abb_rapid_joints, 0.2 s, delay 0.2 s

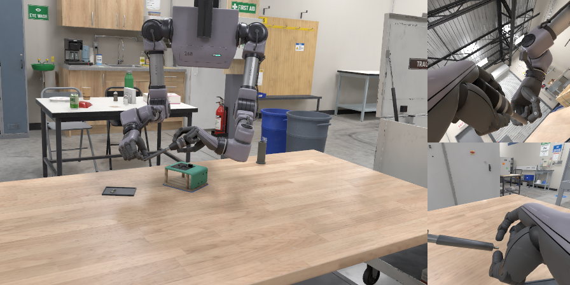R joints -3 -5 103 17 -42 20, 535 -171 130, 36 54 -76, 92 -32 21, 7, tips 15 31 108, 22 62 110, 5 43 73, -11 40 65, -27 38 58. L joints 20 -5 69 97 -83 -104, 502 -54 191, 20 -89 -41, 12 43 -89, 25, tips 15 -28 124, 22 -68 125, 5 -68 125, -12 -43 56, -28 -40 51. Torso joints 527. Base. Camera 1995 95 560, -97 -1 -23, -3 100 6
T_ROB_R: MoveAbsJ [-2.6,-5.3,102.9,17.1,-42.4,19.5], vmax, fine, tool0;
T_ROB_R: g_MoveTo 6.8;
T_ROB_R: Set_thumb [15.3,30.9,108.4];
T_ROB_R: Set_index [22.3,62.4,109.6];
T_ROB_R: Set_middle [5.0,43.2,72.8];
T_ROB_R: Set_ring [-11.3,40.0,64.8];
T_ROB_R: Set_little [-27.1,37.6,58.4];
T_ROB_L: MoveAbsJ [19.6,-5.1,69.4,97.5,-83.4,-103.9], vmax, fine, tool0;
T_ROB_L: g_MoveTo 25.0;
T_ROB_L: Set_thumb [14.6,-27.7,124.0];
T_ROB_L: Set_index [22.3,-67.8,125.0];
T_ROB_L: Set_middle [5.0,-67.7,125.2];
T_ROB_L: Set_ring [-11.8,-42.8,55.6];
T_ROB_L: Set_little [-27.7,-39.8,50.9];
Set_torso [527.0];
Set_base [0.0,0.0,0.0];

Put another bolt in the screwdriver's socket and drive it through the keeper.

T_ROB_R: MoveAbsJ [-2.5,-4.5,102.6,17.7,-42.2,19.7], vmax, fine, tool0;
T_ROB_R: g_MoveTo 7.3;
T_ROB_R: Set_thumb [15.4,30.9,108.4];
T_ROB_R: Set_index [22.5,62.5,109.6];
T_ROB_R: Set_middle [5.0,43.3,74.0];
T_ROB_R: Set_ring [-11.5,39.9,65.3];
T_ROB_R: Set_little [-27.2,37.6,58.9];
T_ROB_L: MoveAbsJ [19.7,-5.1,69.4,97.4,-83.4,-103.8], vmax, fine, tool0;
T_ROB_L: g_MoveTo 10.3;
T_ROB_L: Set_thumb [19.2,-57.8,112.8];
T_ROB_L: Set_index [22.4,-53.2,120.6];
T_ROB_L: Set_middle [4.0,-53.6,119.2];
T_ROB_L: Set_ring [-11.6,-42.2,56.1];
T_ROB_L: Set_little [-27.3,-39.1,51.4];
